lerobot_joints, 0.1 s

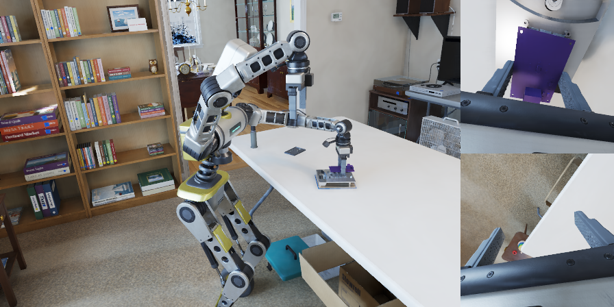R joints 149 23 -126 55 -43 115 -156, 442 -231 1277, 0 1 -100, 0 100 1, 110. L joints 64 50 -63 78 -107 93 -138, 510 335 836, 0 -1 -100, -31 95 -1, 70. Torso joints 364. Base. Camera 718 -1309 1580, -41 83 -37, 91 41 -8
{"right_j1.pos": 148.8, "right_j2.pos": 23.5, "right_j3.pos": -126.4, "right_j4.pos": 54.9, "right_j5.pos": -42.7, "right_j6.pos": 115.1, "right_j7.pos": -155.5, "right_grip.pos": 100, "left_j1.pos": 64.2, "left_j2.pos": 49.7, "left_j3.pos": -63.2, "left_j4.pos": 78.2, "left_j5.pos": -106.9, "left_j6.pos": 92.8, "left_j7.pos": -137.6, "left_grip.pos": 64, "t1.pos": 363.8, "forward.pos": 0.0, "left.pos": 0.0, "turn_left.pos": 0.0}

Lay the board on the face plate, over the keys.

{"right_j1.pos": 148.8, "right_j2.pos": 23.5, "right_j3.pos": -126.4, "right_j4.pos": 54.9, "right_j5.pos": -42.7, "right_j6.pos": 115.1, "right_j7.pos": -155.5, "right_grip.pos": 100, "left_j1.pos": 64.1, "left_j2.pos": 49.6, "left_j3.pos": -63.2, "left_j4.pos": 78.1, "left_j5.pos": -107.0, "left_j6.pos": 92.7, "left_j7.pos": -137.6, "left_grip.pos": 59, "t1.pos": 363.8, "forward.pos": 0.0, "left.pos": 0.0, "turn_left.pos": 0.0}
